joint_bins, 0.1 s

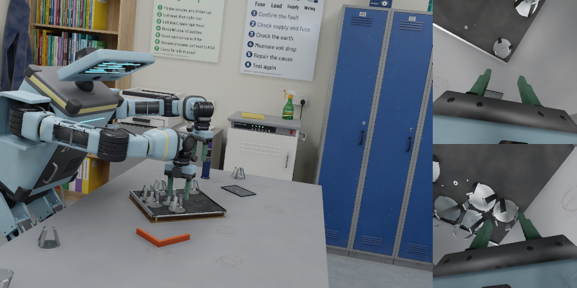R joints 114 2 -89 72 -96 89 -20, 536 48 89, 1 0 -100, 100 0 1, 58. L joints 122 60 -85 104 -87 97 -74, 501 334 182, 0 0 -100, -88 48 0, 58. Torso joints 370. Base. Camera 1172 -1568 649, -29 94 -20, 94 32 11

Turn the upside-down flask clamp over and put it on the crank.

130 129 129 129 130 130 129 133 128 128 128 128 128 128 128 133 128 128 128 128
